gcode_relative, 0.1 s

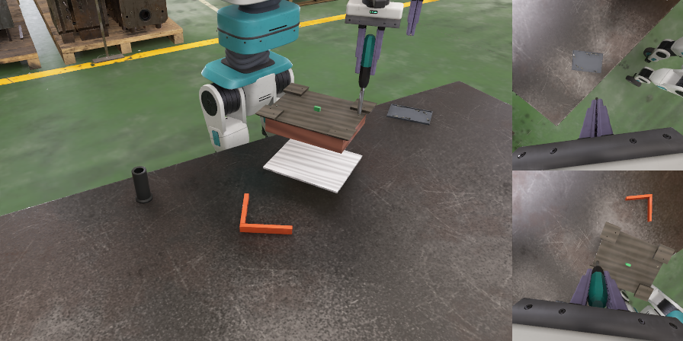R 582 -103 323, 0 0 -100, -85 -53 0, 27. L 400 390 261, -1 1 -100, -76 -65 0, 2. Base. Camera 1230 -1032 802, -61 52 -59, 65 76 0

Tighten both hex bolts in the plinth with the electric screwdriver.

T1 G91 G1 X0.3 Y0.1 Z-0.3 A-0.2 B-0.2 C10.6 S17.0
T2 G91 G1 X0.0 Y0.0 Z0.0 A0.0 B0.0 C0.0 S0.1
